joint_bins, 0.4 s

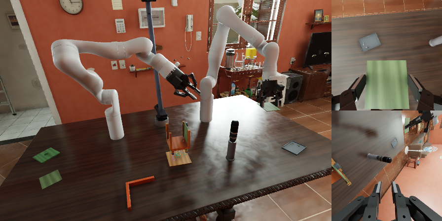R joints -18 47 -108 110 81 53 42, 414 72 370, 38 65 -66, 28 60 75, 22. L joints -37 11 12 116 -26 47 72, 386 557 218, 32 -7 -95, -12 -99 3, 85. Camera 1140 -254 665, -87 22 -43, 27 96 -5

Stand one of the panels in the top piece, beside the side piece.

133 128 142 137 168 106 84 65 138 119 123 74 150 204 118 237
